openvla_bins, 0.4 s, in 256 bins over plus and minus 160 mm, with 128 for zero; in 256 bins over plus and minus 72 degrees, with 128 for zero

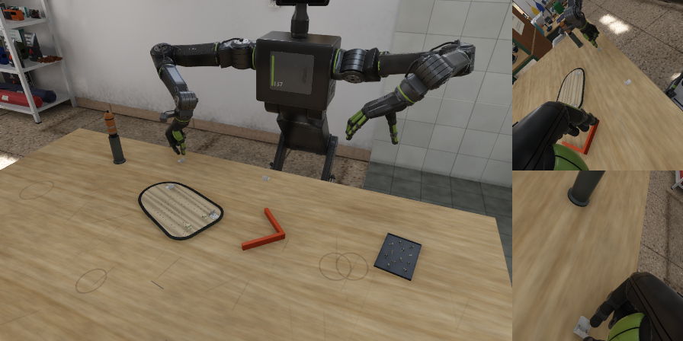R -296 -74 1385, 22 89 39, -79 -7 61, 4, tips 15 33 125, 15 60 126, 6 44 75, -10 40 66, -21 39 59. L 321 -94 978, 0 84 54, 93 20 -31, 96, tips 15 12 123, 21 -106 124, 4 -106 125, -13 -107 122, -28 -104 102. Base. Camera 728, 0 -84 -54

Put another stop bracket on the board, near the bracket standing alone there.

128 132 131 128 128 128 13 128 128 128 128 128 128 128 128 128 128 128 128 128 128 128 128 128 128 128 128 128 255 128 128 128 128 128 128 128 128 128 128 128 128 128 128 128 128 128 128
